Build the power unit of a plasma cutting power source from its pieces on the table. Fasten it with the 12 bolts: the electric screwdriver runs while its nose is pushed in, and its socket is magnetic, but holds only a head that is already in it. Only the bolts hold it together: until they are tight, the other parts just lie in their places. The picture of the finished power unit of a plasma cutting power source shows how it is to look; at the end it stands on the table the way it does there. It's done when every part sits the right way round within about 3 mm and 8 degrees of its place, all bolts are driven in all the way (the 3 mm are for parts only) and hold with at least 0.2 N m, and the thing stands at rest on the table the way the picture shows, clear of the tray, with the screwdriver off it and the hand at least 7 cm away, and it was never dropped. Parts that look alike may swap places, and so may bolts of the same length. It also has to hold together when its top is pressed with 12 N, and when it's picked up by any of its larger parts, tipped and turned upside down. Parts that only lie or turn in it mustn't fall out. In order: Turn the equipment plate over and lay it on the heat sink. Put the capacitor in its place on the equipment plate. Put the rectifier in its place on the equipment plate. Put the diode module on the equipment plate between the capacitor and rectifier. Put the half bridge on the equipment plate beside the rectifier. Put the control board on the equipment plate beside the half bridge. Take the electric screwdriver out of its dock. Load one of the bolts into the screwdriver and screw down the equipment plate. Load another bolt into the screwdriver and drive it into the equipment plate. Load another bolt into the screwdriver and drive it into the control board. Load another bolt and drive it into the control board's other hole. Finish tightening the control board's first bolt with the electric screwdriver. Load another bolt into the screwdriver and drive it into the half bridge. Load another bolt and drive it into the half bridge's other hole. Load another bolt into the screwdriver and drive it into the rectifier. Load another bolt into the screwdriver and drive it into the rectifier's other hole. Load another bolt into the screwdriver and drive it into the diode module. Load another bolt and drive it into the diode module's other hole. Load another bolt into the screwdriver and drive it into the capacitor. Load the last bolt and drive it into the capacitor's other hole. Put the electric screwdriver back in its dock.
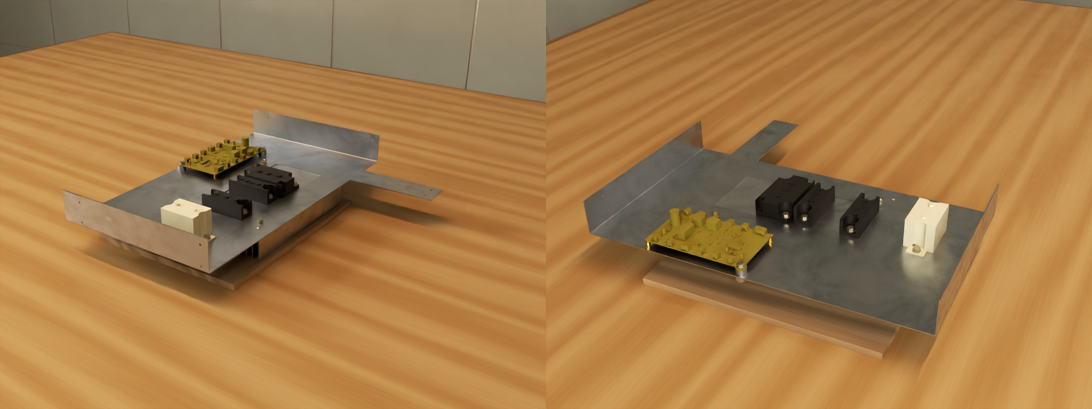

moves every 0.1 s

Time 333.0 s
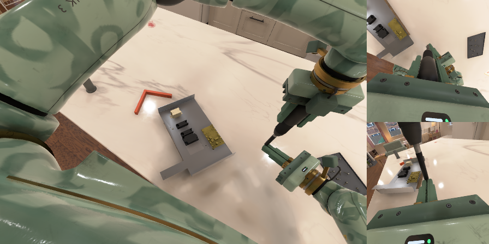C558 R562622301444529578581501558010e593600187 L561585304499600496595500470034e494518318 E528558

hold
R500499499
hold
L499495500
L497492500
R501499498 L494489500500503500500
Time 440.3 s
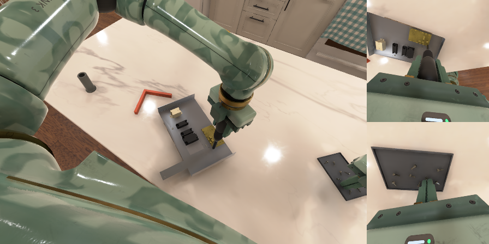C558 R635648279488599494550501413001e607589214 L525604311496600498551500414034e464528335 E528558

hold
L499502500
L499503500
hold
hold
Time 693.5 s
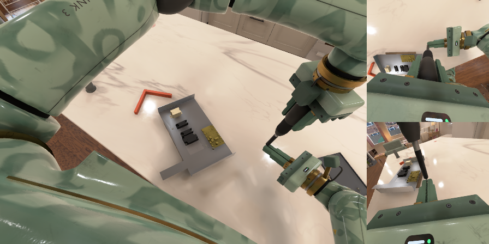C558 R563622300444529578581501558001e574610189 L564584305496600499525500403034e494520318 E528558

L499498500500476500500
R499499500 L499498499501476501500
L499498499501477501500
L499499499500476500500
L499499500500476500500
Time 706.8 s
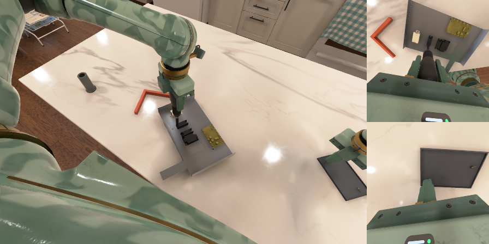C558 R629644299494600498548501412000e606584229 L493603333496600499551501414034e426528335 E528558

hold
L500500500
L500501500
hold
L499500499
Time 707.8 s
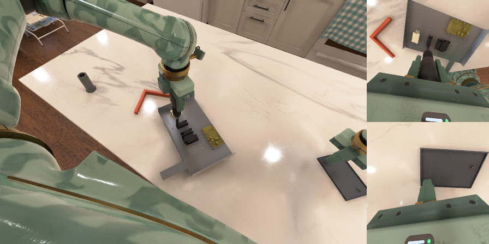C558 R629644299494600498548501412000e606584229 L493604333496600498551501414034e426528335 E528558

hold
Le498511500
hold
hold
hold
hold
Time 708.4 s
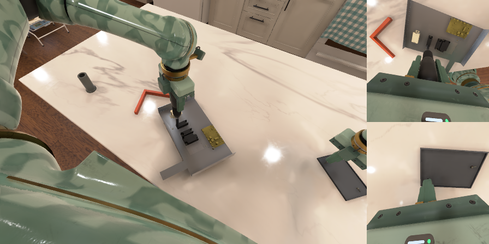C558 R629644299494600498548501412000e606584229 L493604333496600499551501414034e426531335 E528558

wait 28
L499502500
hold
hold
L500502500
hold
hold
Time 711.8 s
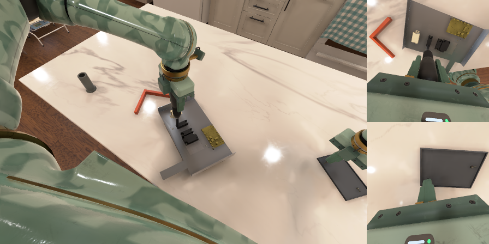C558 R629644299494600498548501412000e606584229 L494605333496600498551501414034e426531335 E528558

L499502499
hold
L500503500
hold
hold
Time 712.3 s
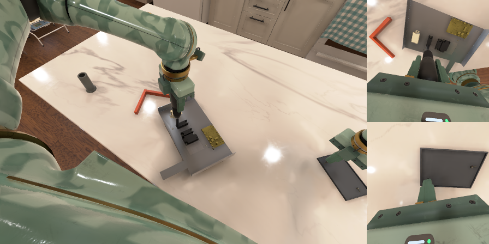C558 R629644299494600498548501412000e606584229 L494605333495600498551501414034e426531335 E528558

hold
L499502499500500500500
hold
hold
hold
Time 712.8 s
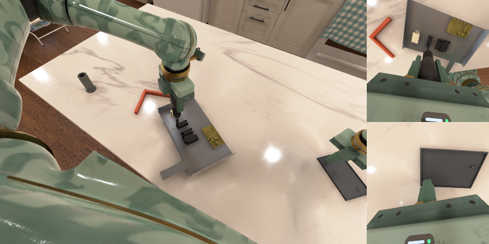C558 R629644299494600498548501412000e606584229 L493605333495600499551501414034e426531335 E528558

Le499506500
hold
L499503500
R500501500
R500503500501501499500
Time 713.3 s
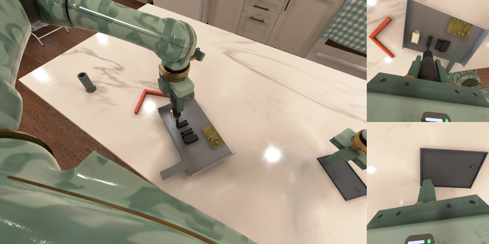C558 R629644299494600498548501412000e606584229 L493605333496600498551501414034e425533335 E528558

R499504500
R499504500
R499504500 L500503499
R500503500
R500502499
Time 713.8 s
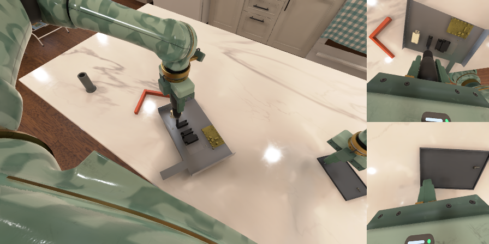C558 R628646299495600499547501412000e605585229 L494605333495600499551501414034e426533335 E528558

R501501499 L499502500
R502501499
R503500499
R503500498 L500503499
R503500498
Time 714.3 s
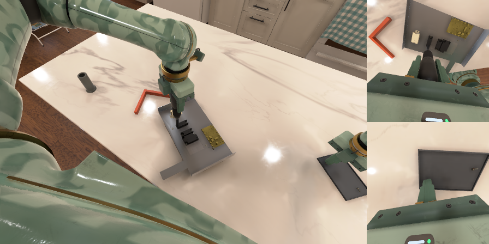C558 R630646299495600499547501412000e606585228 L494606333495600499551501414034e426533335 E528558

R503500499
R503500499
R502500498 L499503500
R503500498
R503500498
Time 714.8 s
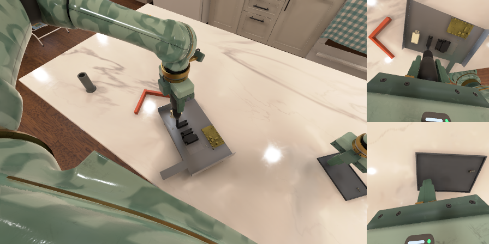C558 R631646298495600499547501412000e606585228 L493606333496600498551501414034e426533335 E528558

R503500499
R502499499
R502499499500500500514
R501497498500500500507 L500503499
R499495498
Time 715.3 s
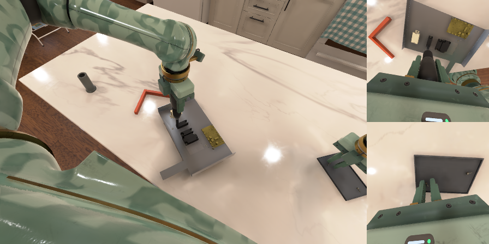C558 R632646297495600499547501412004e607584227 L494606333495600498551501414034e426533335 E528558

R496495497500500500511
R494495496499500500516
R494496496
R495497498
R497498499
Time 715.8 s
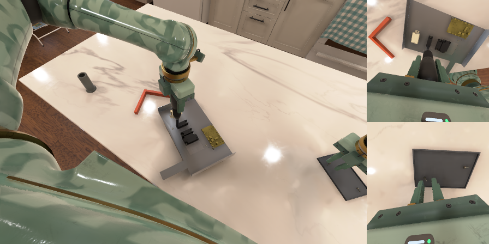C558 R630643296495600498547501412020e608585225 L494606333495600499551501414034e426533335 E528558

hold
R499500500
hold
hold
hold
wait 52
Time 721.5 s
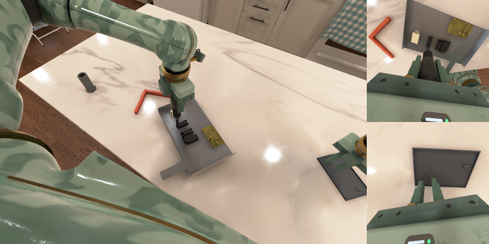C558 R629643296495600498547501412020e608585225 L494606333495600499551501414034e426533335 E528558

hold
hold
hold
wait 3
R500500500500500500503 L499502499
R500500500500501501500 L499500499
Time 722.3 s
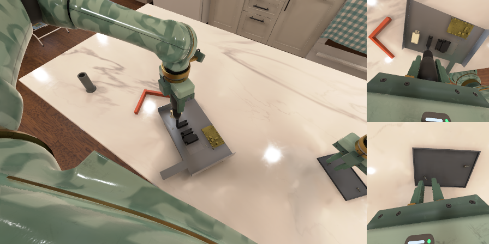C558 R629643295495600498547501412023e607585225 L494606333495600499551501414034e426533335 E528558

R499500500500503502493 L499497499
R498501501499506503500 L499493500
R497502502498508503497 L502486499500501500500
R497501502498509503500 L508477496500503501500
R498501500499508503500 L517474493500505500500
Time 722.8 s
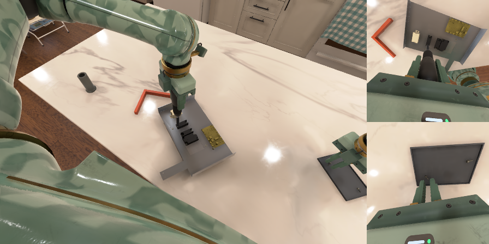C558 R629644296490599497536501407013e607584227 L495600332495600499549501413034e427530335 E528558

R498501500499506503500 L528473490500508500500
L536474487500510500500
R500500500500501500500 L541476485500512500500
R500500499500501500503 L543478484500513500500
R500499499 L544479483500513499500
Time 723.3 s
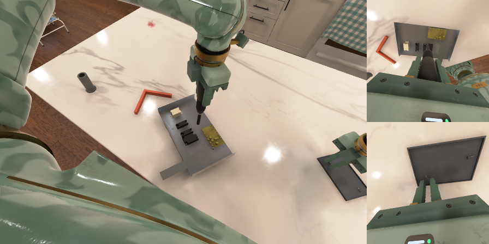C558 R628645296487599497530501405014e606584228 L515587325494600499531501405034e447521336 E528558

R500499500500500500497 L543482483500513499500
L543484482500513499500
L543486482500513499500
L545488482500514499500
L546490482500514500500
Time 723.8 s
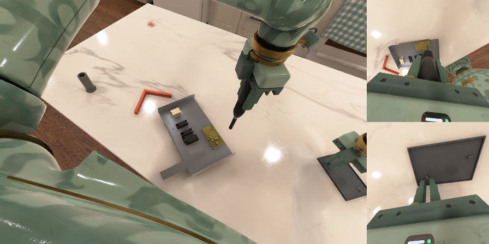C558 R628645296487599497530501405011e606584228 L540579316495600500506500400034e471518331 E528558

L546493482500513500500
L545495483500513499500
L540497485500512499500
L532498489500510499500
L523499492500506499500
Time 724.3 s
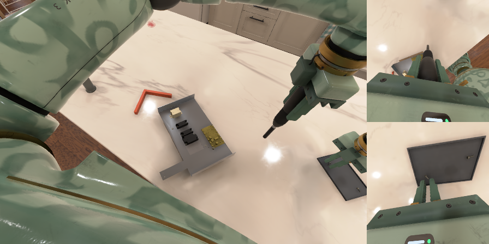C558 R628645296487599497530501405011e606584228 L563577307494600501483500401034e492521320 E528558

L512500496501503499500
L504500499501502499500
hold
hold
hold
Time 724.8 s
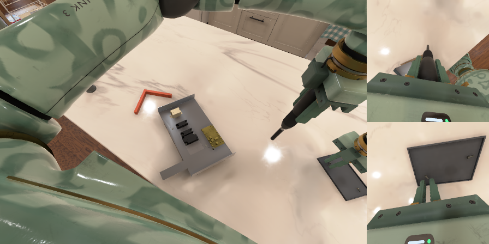C558 R628645296487599497530501405011e606584228 L566578306495600502479501402034e495522318 E528558

hold
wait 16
R500501499
R500502499
R500503500500499500500
R500504500
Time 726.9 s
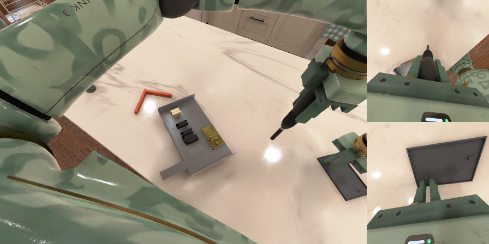C558 R629646296487599496531501405011e606584229 L566578306495600502480501402034e495522318 E528558

R500504499
R500504499
R500503499
hold
R500501499
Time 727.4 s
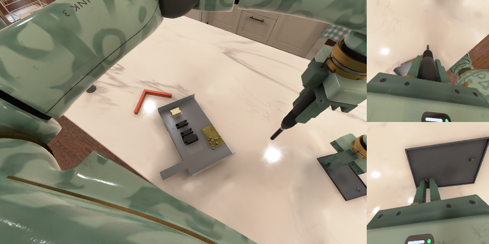C558 R629648296487599496531501405011e605585229 L566578306495600502480501402034e495522318 E528558

R500501500500500500489
hold
hold
R499501499
hold
hold
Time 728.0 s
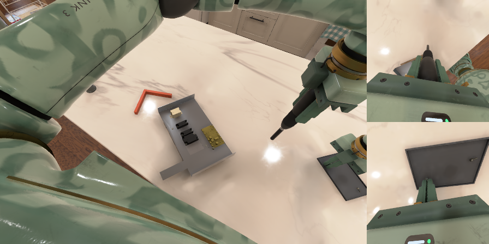C558 R629648296487599497531501405001e606585229 L566578306495600502480501402034e495522318 E528558

hold
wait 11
R499498499
R499495499
R498489500501504501500
R496485501501509502500
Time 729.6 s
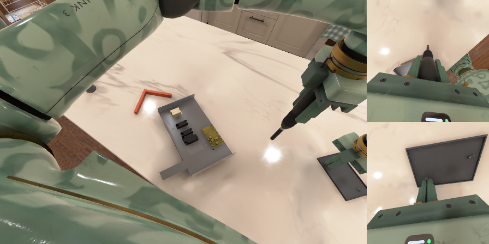C558 R628645296486599498527502404001e606585228 L566578306495600501480501402034e495522318 E528558

R490483501502518504500
R484484501503528506500e501506486
R480486501503537509500
R477488502503542511500
R476489502502544513500
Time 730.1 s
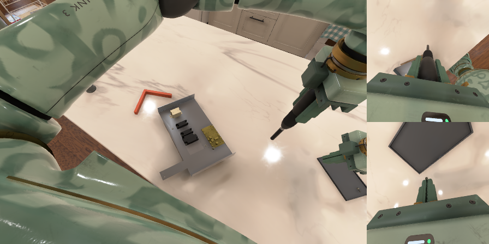C558 R620637296476596516465507407001e607587220 L566577306495600501480500402034e495522318 E528558

R477489502501544515500
R476490503500543517500
R476491503499542518500e495509483
R476491503498541520500
R477491504497539521500
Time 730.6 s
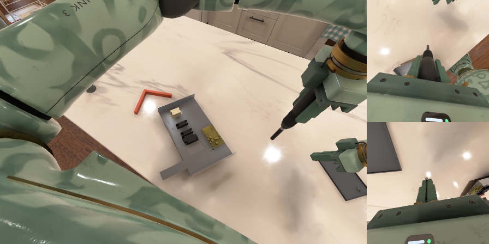C558 R607633296467587538409483461001e605591210 L566578306495600501480501402034e495522318 E528558

R477491503496539523500
R476491503495538524500e490510485
R476491503494537526500
R477492503493536528500
R477493502492534529500
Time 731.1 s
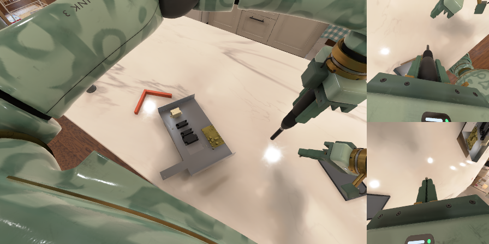C558 R594629297462574555425440529001e601596202 L566578306495600501480501402034e495522318 E528558

R477493502491533531500e486512487
R477493502491531532500
R476494502490529533500
R477494501489528534500
R478494501489526535500e480511489
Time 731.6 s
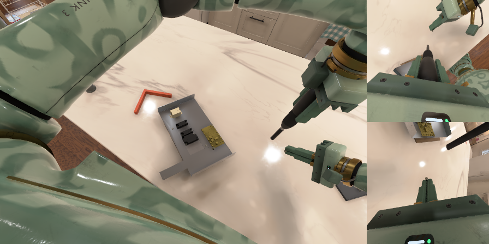C558 R580625298454559566498425566001e593602195 L566577306495600502480501402034e495522318 E528558

R478495502488525536500
R478496502487523537500
R479496501487521538500
R479496501487519539500e477509492
R479496501488516538500
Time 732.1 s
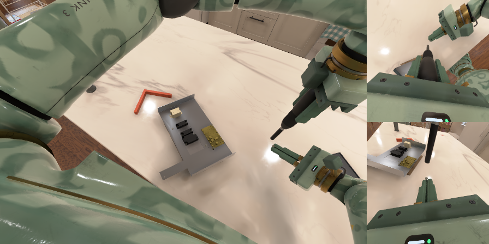C558 R568622300446540574568468566001e582607191 L566578306495600502480501402034e495522318 E528558

R481497501489513534500 L500499499
R487498500491509525500 L500501500
R492499500495506515500 L500504500
R495500500498503508500 L500507500
L499508499
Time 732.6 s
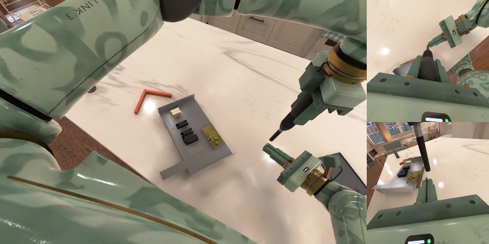C558 R563621300444529578582501558001e575609188 L567580306495600501480501402034e495523318 E528558

R500499499 L499507499
L499504499
L500501500
L500499500
hold
hold
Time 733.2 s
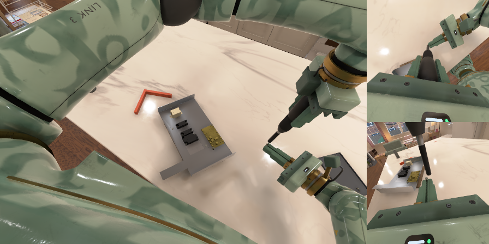C558 R563621300444529578581501558001e575609188 L566582306495600502480501402034e495525318 E528558

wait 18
L499499499
L499499498
L498499498
L497499496
L497500496
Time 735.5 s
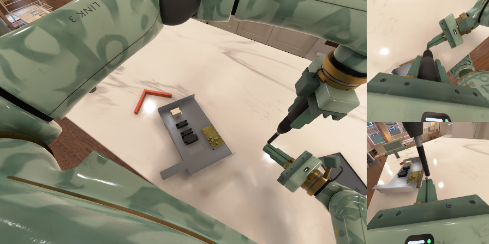C558 R563621300444529578581501558001e575609188 L566583305495600502480501402034e495525319 E528558

L498500497
L498501498
hold
R499499500 L499500499
L500501499
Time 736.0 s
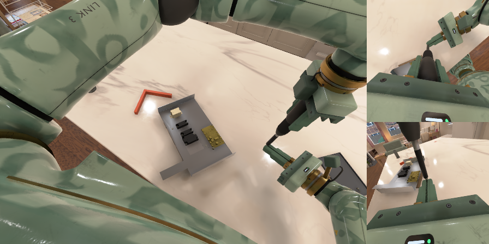C558 R563621300444529578581501558001e575609188 L565584304495600502480501402034e495525319 E528558

hold
L500500500
hold
hold
R500499499500500500500
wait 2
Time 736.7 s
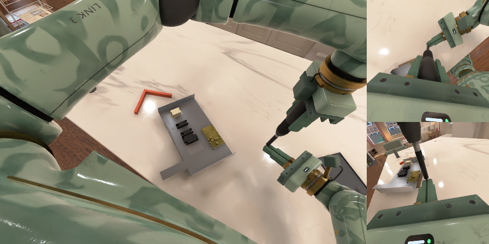C558 R563621300444530578581501558001e576609188 L565584304495600501480500402034e495525319 E528558

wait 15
L499499500500499500500
L499499500500491500500
L499499500500482500500
R500499500 L500499499500477500500
L500499499500476500500
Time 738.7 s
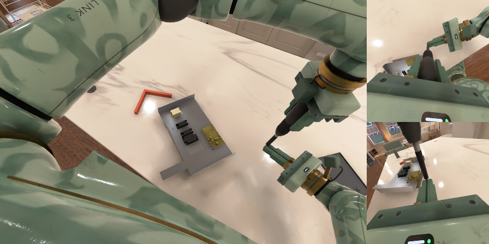C558 R563621300444530578581501558001e576609188 L565584304495600500503500400034e495523319 E528558

L499499499500477500500
L499499499500477500500
L499498500499476500500
L500498500499476500500
L500498500500476500500
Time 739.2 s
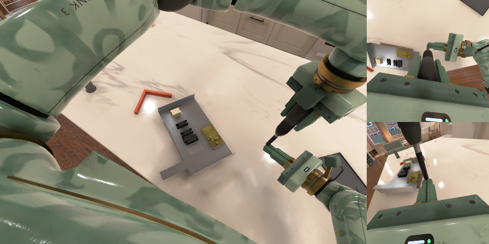C558 R563621300444529578581501558001e576609188 L563584305496600498546500411034e495519318 E528558

L499498499500477500500
L499498499500477500500
L499498499500476500500
L499498500499476500500
L499498500499476500500
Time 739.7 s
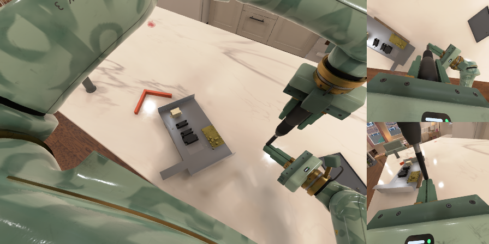C558 R563621300444529578581501558001e576609188 L562584304498600496580500441034e495515316 E528558

L499498500500476501500
L500498499500477501500
L499498499500484500500
L499499500
hold
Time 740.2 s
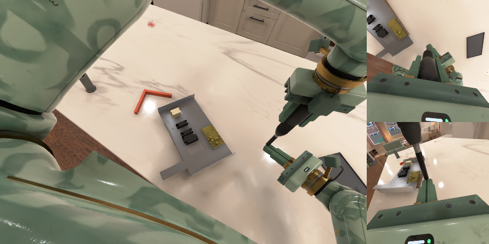C558 R563621300444529578581501558001e576609188 L561584303499600496595500470034e495512315 E528558

hold
hold
hold
hold
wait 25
R499500500500500500514
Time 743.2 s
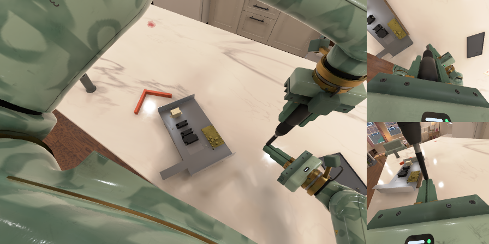C558 R563621300444530578581501558002e576609188 L561584303499600495595500470034e495512315 E528558

R499500500500500500508
hold
R500499499
L500497499
L500495499
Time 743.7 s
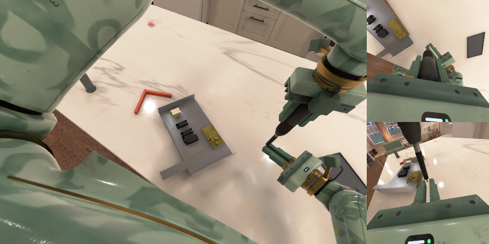C558 R563621300444530578581501558009e576609188 L561584303499600496595500470034e495512315 E528558

L498492501
R501499498 L494488503500501500500
R503499496501500498500 L485487507500504500500
R505498493502498496500 L474489512500507500500
R509497490503496490500 L464491518500510500500
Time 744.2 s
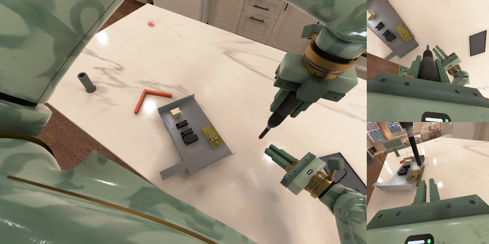C558 R565621298444531577580496560009e577608187 L553579308499600496593500462034e488508319 E528558

R514498490507492480500e512495497 L457494521500512500500
R518499491510487472500 L455498522500512501500
R519500492512484466500 L456501523500512501500
R521501492515481462500 L455503525500513501500
R521502493515478462500e519492506 L454505525500512501500
